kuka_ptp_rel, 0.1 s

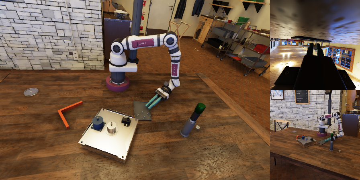R joints -68 67 98 -77 93 -40, 260 167 788, 46 -80 -38, 87 50 0, 12. Camera 755 -66 1329, -75 20 -62, 17 98 11

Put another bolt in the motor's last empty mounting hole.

PTP_REL {A1 0.13, A2 -0.05, A3 0.21, A4 -0.07, A5 -0.17, A6 0.17}
